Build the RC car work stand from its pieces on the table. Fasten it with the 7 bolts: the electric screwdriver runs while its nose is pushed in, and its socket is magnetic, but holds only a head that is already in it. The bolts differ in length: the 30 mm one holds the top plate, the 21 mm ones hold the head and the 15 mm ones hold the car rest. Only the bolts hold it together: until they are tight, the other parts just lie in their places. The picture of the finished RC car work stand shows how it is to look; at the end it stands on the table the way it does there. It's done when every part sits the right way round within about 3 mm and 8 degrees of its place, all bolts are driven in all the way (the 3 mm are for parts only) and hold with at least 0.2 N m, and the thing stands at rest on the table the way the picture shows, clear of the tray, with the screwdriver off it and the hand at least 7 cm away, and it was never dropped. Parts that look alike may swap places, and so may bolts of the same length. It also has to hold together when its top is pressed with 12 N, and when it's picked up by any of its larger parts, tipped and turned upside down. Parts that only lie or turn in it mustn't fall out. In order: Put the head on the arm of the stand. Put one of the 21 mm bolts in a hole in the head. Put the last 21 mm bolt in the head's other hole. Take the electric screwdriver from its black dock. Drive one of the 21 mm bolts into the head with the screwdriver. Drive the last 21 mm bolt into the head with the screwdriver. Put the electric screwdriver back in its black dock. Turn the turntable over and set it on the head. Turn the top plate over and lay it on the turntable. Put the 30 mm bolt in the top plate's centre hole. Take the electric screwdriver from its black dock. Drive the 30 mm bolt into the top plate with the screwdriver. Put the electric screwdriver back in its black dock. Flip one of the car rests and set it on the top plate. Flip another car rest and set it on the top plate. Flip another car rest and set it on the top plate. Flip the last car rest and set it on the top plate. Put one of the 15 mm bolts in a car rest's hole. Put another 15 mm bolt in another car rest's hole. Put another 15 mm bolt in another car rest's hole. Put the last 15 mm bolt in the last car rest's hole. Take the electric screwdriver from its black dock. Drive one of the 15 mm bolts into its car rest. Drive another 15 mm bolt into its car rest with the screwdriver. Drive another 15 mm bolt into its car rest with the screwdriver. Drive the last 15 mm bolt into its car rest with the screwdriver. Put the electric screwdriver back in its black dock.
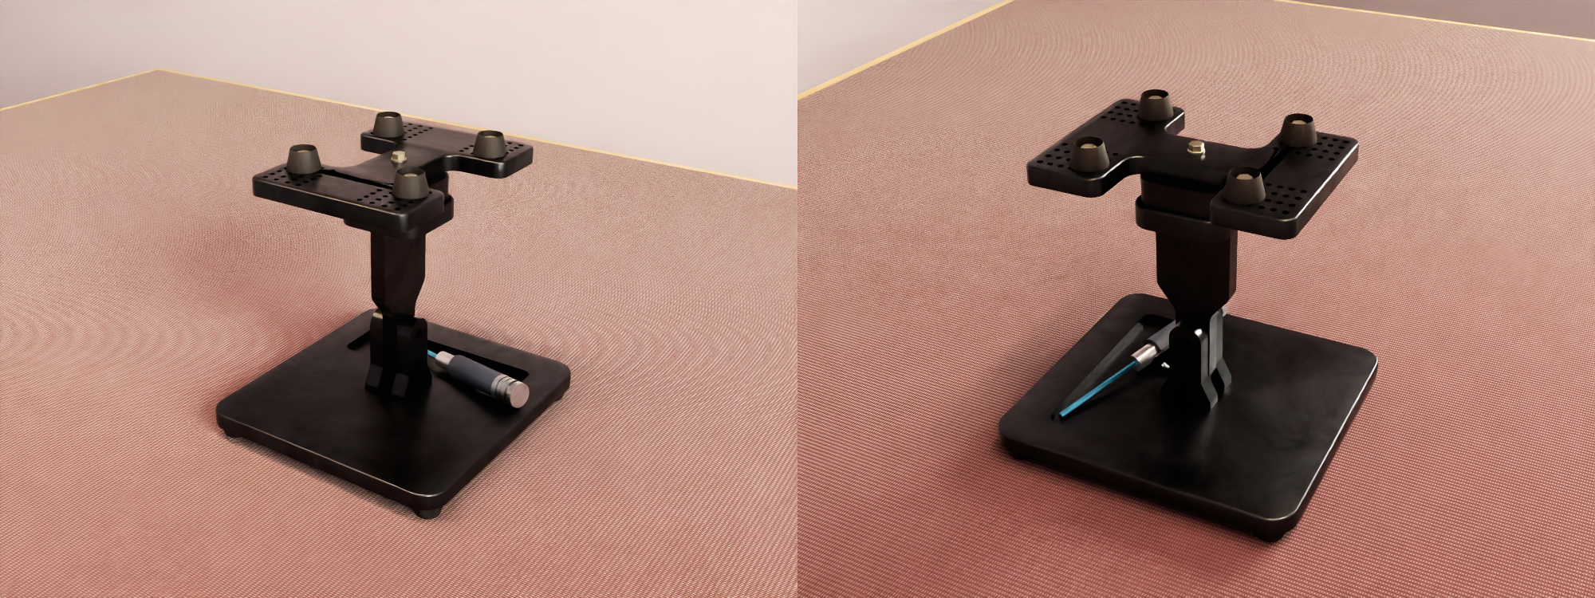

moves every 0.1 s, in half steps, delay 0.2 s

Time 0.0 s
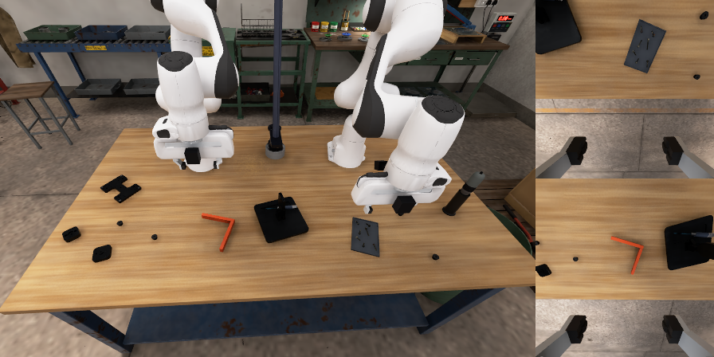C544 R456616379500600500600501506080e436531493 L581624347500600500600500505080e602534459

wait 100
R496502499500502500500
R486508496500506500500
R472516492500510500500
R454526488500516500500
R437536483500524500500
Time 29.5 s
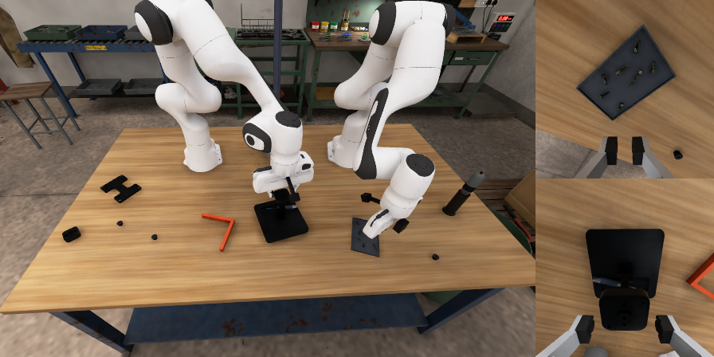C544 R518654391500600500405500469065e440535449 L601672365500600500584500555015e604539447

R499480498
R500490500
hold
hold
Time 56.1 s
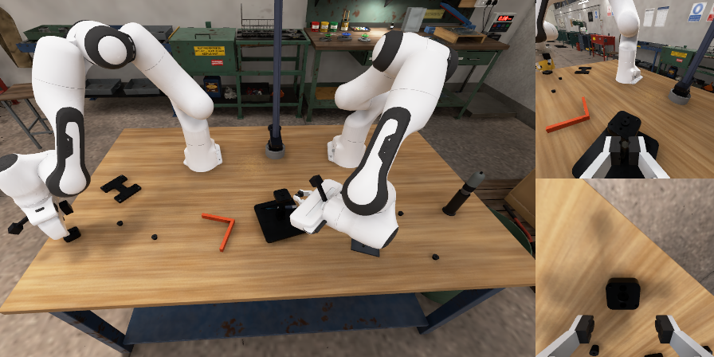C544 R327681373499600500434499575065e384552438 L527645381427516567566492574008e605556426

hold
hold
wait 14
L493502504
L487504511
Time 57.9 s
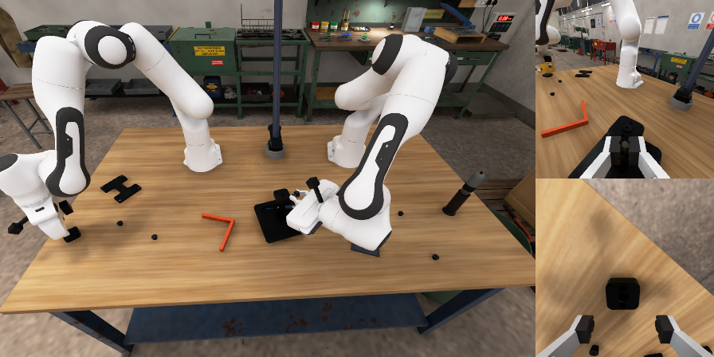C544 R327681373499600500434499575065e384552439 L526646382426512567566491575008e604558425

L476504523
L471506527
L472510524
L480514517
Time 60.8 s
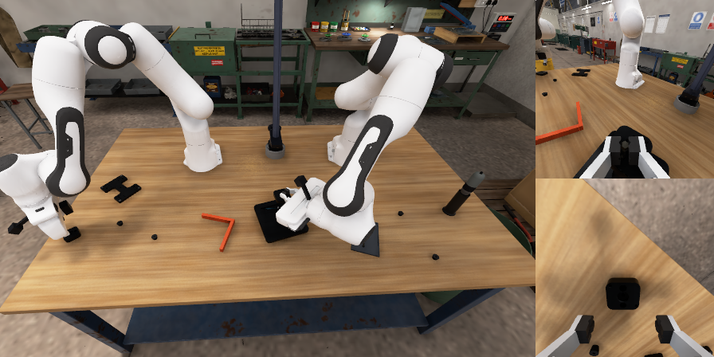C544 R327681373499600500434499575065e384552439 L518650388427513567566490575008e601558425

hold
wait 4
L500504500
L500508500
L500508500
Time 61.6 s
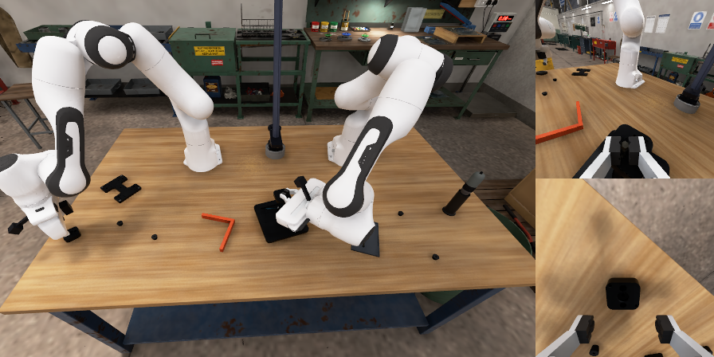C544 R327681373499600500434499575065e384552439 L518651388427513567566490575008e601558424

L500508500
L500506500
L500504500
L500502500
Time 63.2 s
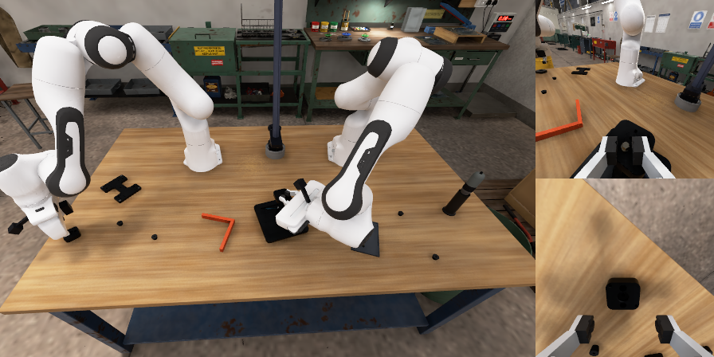C544 R327681373499600500434499575065e384552439 L518653388427513567566490575015e601560423

L500498500
L500492500
L505486496
L511480490
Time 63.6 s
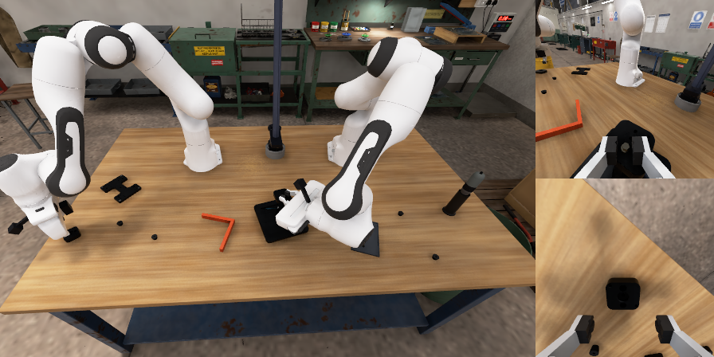C544 R327681373499600500434499575065e384552439 L518653388427513567566490575015e601560423

L519478481
L525480475
L530486475
L525492479
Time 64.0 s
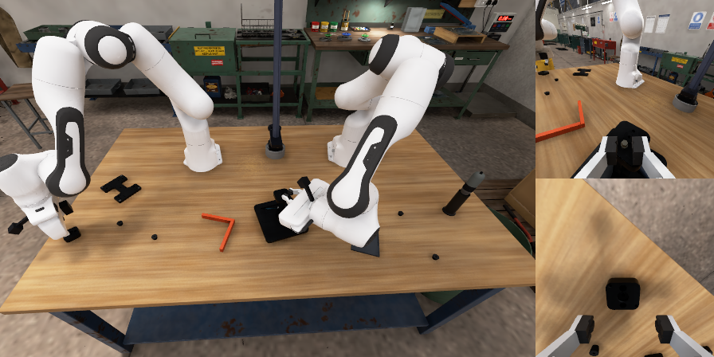C544 R327681373499600500434500575065e384552439 L521649386427513567566490575015e602558424

L515496487
hold
hold
hold
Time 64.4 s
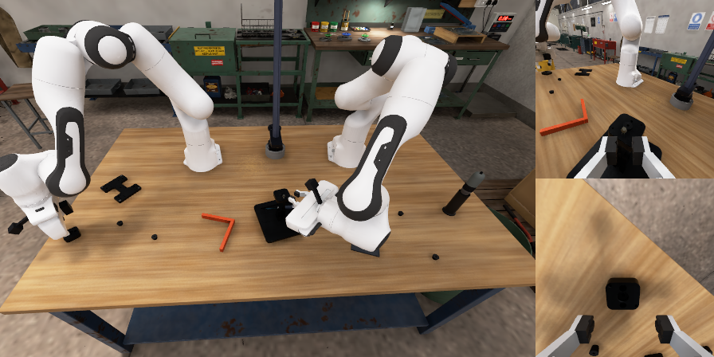C544 R327681373499600500434499575065e384552439 L525647382427513567566490575015e604558424

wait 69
L504498499498500501500
L509492495494500502500
L518486490482502508500
L527484487467506515500
L537486485451512523500
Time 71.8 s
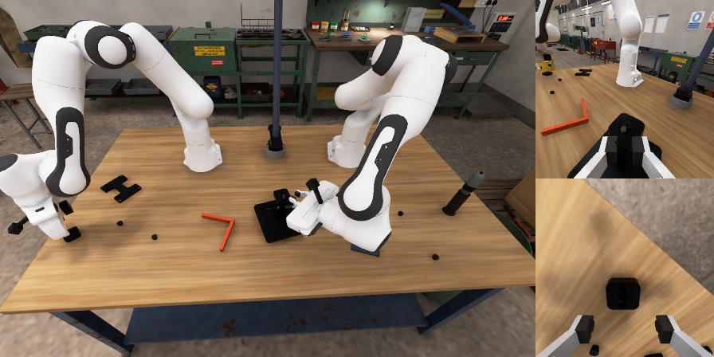C544 R327681373499600500434499575065e384552439 L526647382426513566566491575015e604558424

L545492485436518528500
L548496486427522533500
L549504490425526534500
L548510492425530534500
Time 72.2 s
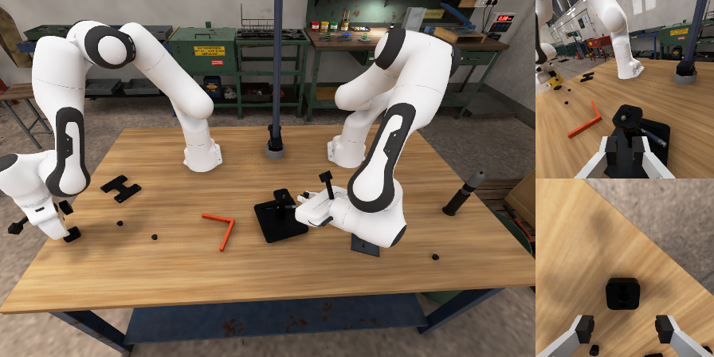C544 R327681373499600500434500575065e384552439 L533644379429524566570527566015e607554428

L546512493424534532500
L546516493426536531500
L547518495427540529500
L547522495429544528500
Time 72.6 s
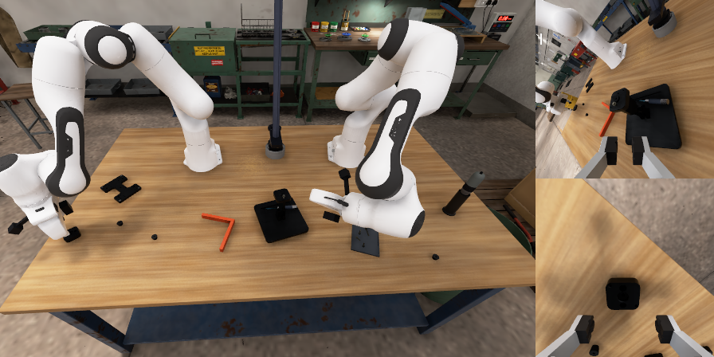C544 R327681373499600500434500575065e384552439 L543646377434542562566571523015e609549433

L545522495430548525500
L546524497434552522500
L544524498436554522500
L544526498437558521500
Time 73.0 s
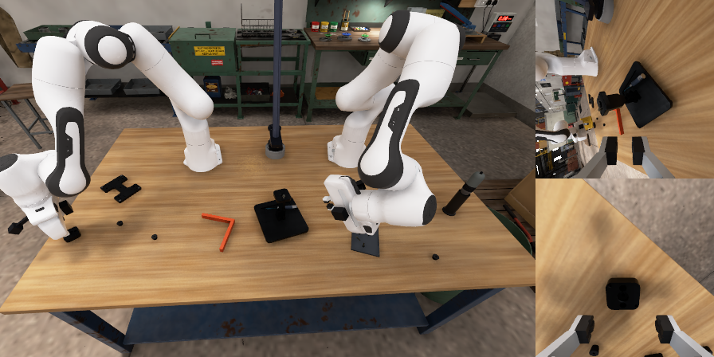C544 R327681373499600500434500575065e384552439 L553650375441559554546580463015e610545438

L544528498439560519500
L542528499441564518500
L540530499444566515500
L542530499447568512500
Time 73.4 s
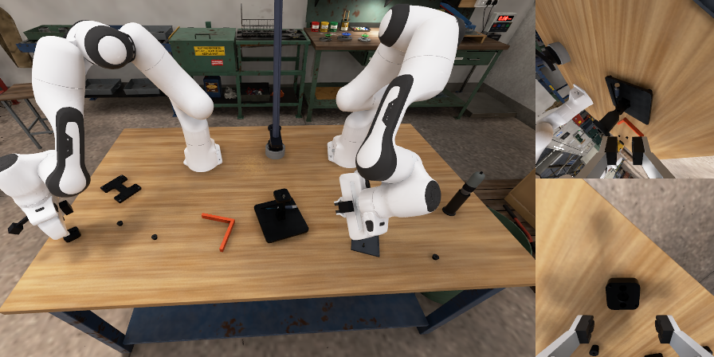C544 R327681373499600500434500575065e384552439 L563655375451575545508556417015e611542443

L542530499448570509500
L540530499452572508500
L539532502455574505500
L539534502456576502500
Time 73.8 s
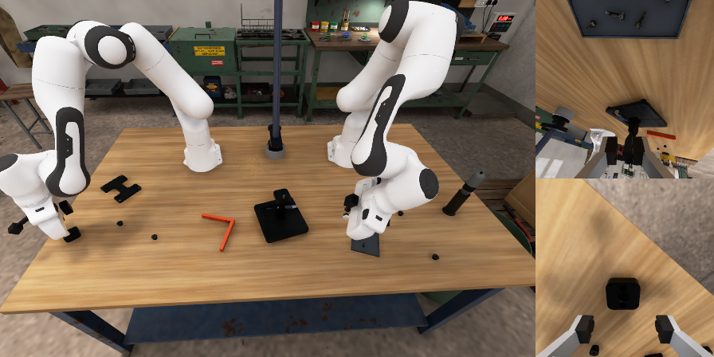C544 R327681373499600500434500575065e384552439 L571662374463586534459518411015e611540446

L538534500460578501500
L536534501463580498500
L534536499466582494500
L532538500468582492500
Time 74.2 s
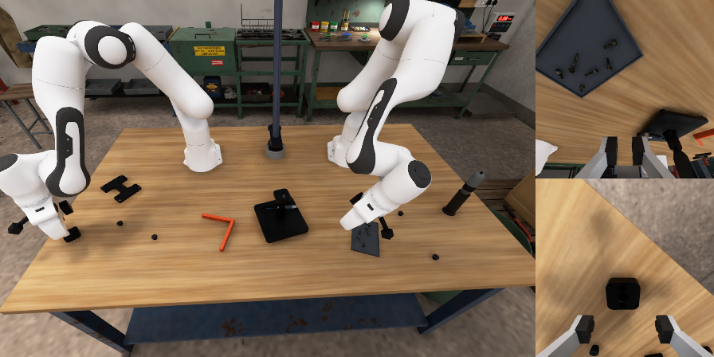C544 R327681373499600500434500575065e384552439 L579669374476594522416492446015e612539447

L532542502472580491500
L528540501475574489500
L523540501481564487500
L515534501486550490500
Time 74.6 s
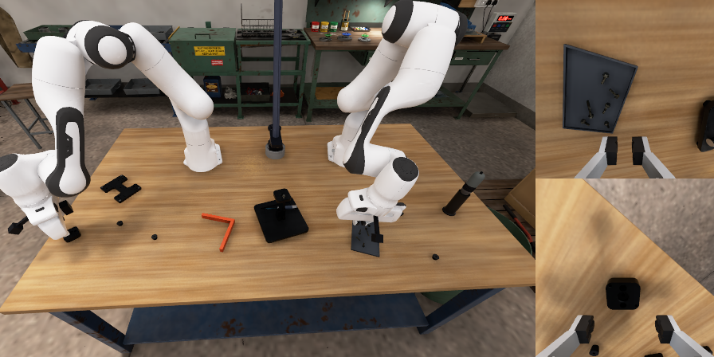C544 R327681373499600500434499575065e384552439 L586676374490599510401490506015e613541445

L509526503492532494500
L506514500495514497500
L502508499499504498500
L500502500
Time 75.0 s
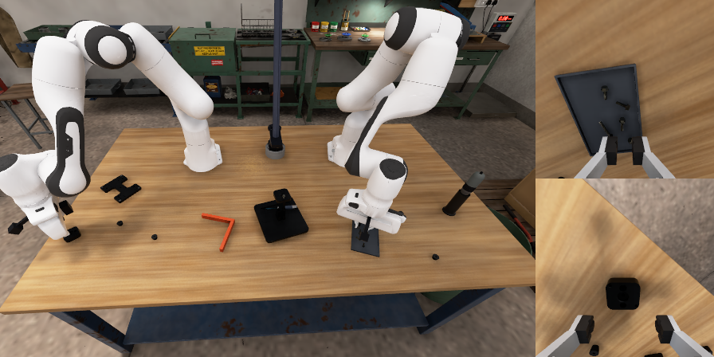C544 R327681373499600500434499575065e384552438 L590683375499600501410499544015e614543441

hold
hold
hold
hold
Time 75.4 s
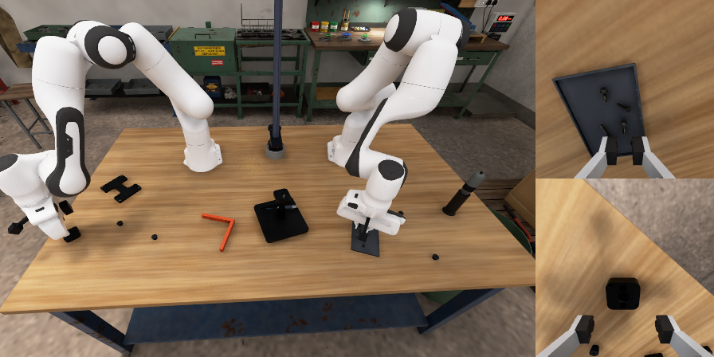C544 R327681373499600500434499575065e384552439 L590684375500600500411500546015e614544440

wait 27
L500504500
L502514499
L502526499500502500500
L502534499
L500532500
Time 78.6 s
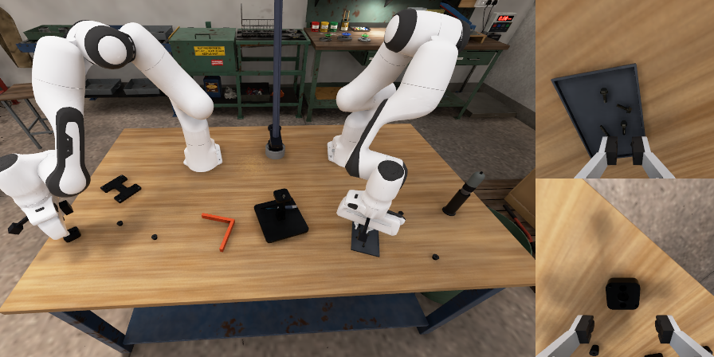C544 R327681373499600500434499575065e384552439 L590685375500600500411500545015e614545439

L500522500
L500512500498500501500
L500508500
hold
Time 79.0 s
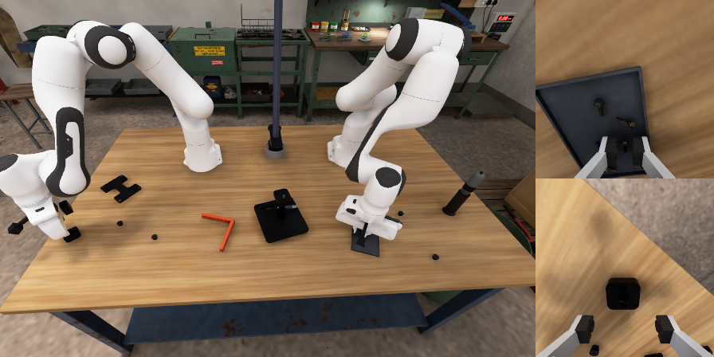C544 R327681373499600500434499575065e384552438 L591691374500600501411500546015e615548434

hold
L500500500500500500496
hold
hold
L500500500500500500497
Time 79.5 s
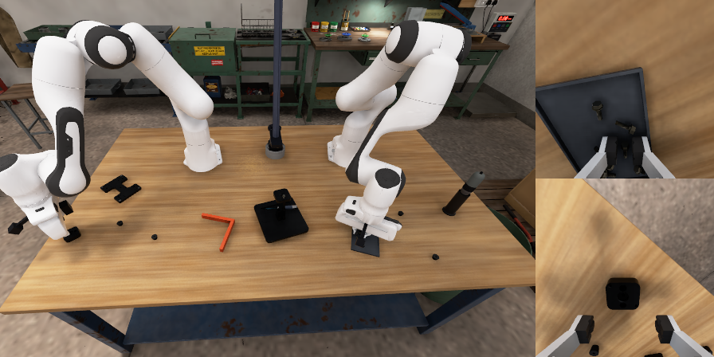C544 R327681373499600500434499575065e384552439 L591693374500600500411500546015e614549433

L500500500500500500497
hold
hold
L500500500500500500497
hold
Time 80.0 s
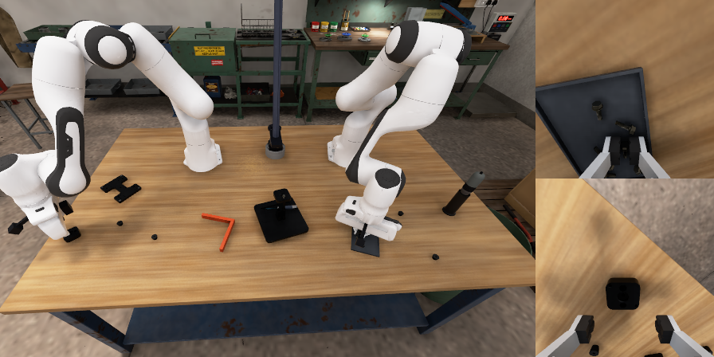C544 R327681373499600500434499575065e384552439 L591693374500600500411500546009e614549433

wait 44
L500496500
L500492500
L498480501500498500500
L496466501499492498500
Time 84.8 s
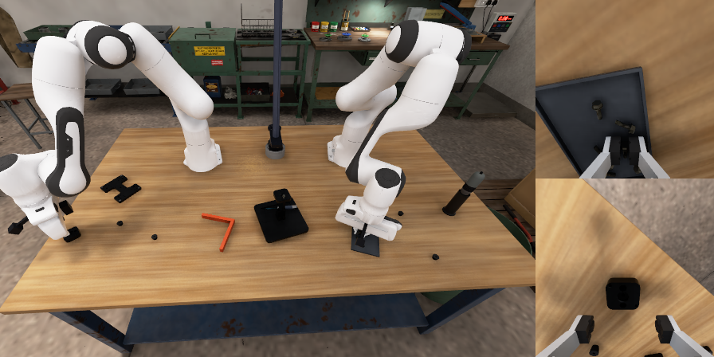C544 R327681373499600500434499575065e384552439 L591692375500600500411500546008e614549434

L491448503497484499500
L480432509497472497500
L470422512497458497500
L455418517494448496500
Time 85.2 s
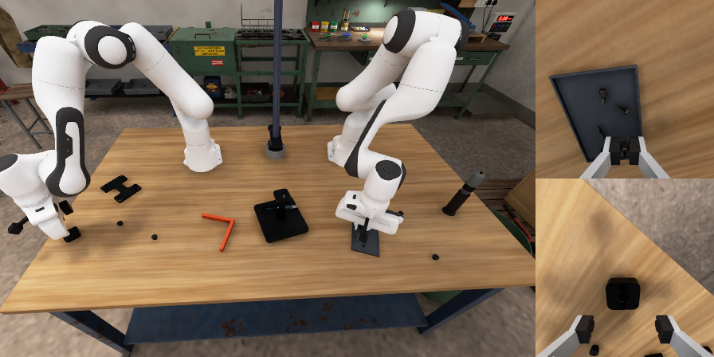C544 R327681373499600500434500575065e384552439 L589684375500600499408501538008e613545439

L448422522492442494500
L438426523489442493500
L433432527487444492500
L427436527482448491500
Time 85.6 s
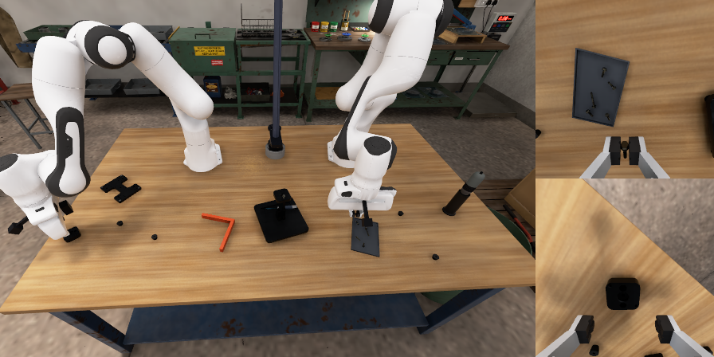C544 R327681373499600500434500575065e384552439 L580667379505600495400505500008e605535455

L425440527480452490500
L423442528477456487500
L419446529474462486500
L417452530469468483500
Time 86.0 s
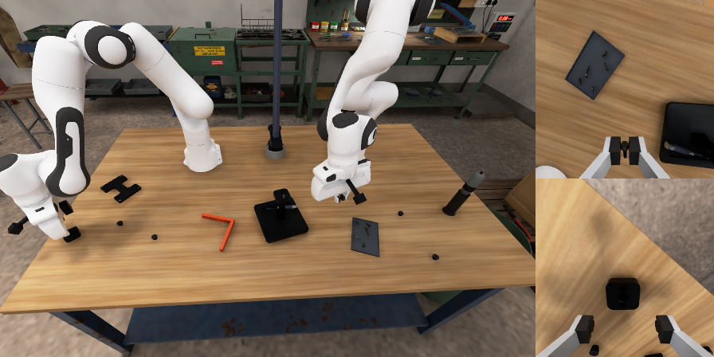C544 R327681373499600500434500575065e384552439 L565654385516598485408509461008e598531471

L417456530466472480500
L415458531465476478500
L415462529462480475500
L413468529460486469500
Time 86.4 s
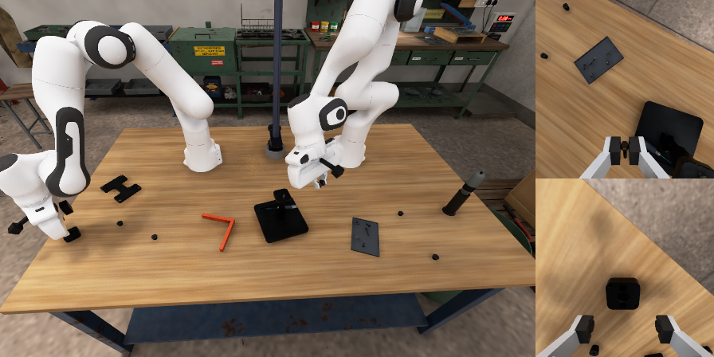C544 R327681373499600500434500575065e384552439 L547644391534589469422509438008e593530480

L411472530457490466500
L408480529456494462500
L410492526455496460500
L417512522456498456500
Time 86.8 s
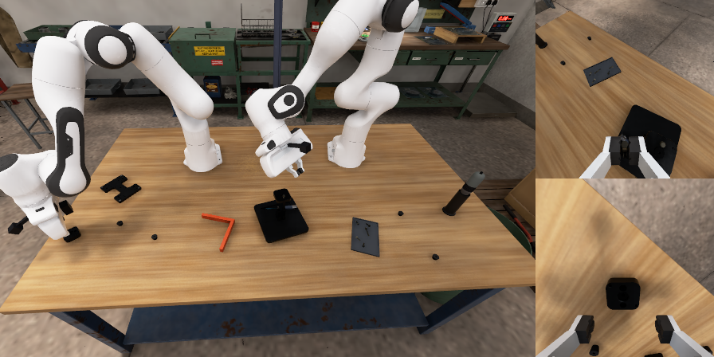C544 R327681373499600500434499575065e384552439 L529637397556567450430505428008e589532471

L430530517458498457500
L449546511466500461500
L469546502473502469500
R500500500 L487540498482502479500
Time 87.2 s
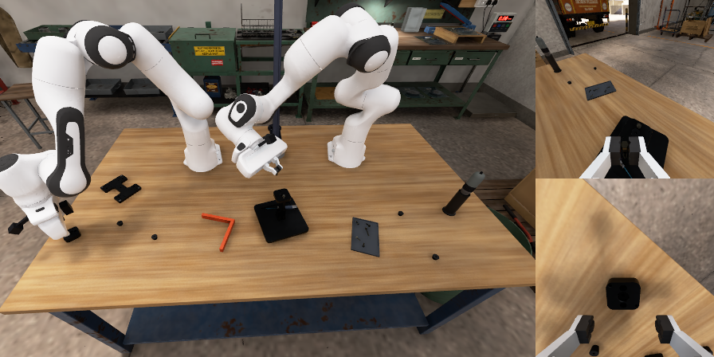C544 R327681373499600500434499575065e384552438 L513639401571532437433502425008e571548448

L499528496491500486500
hold
L502504499499502498500
hold
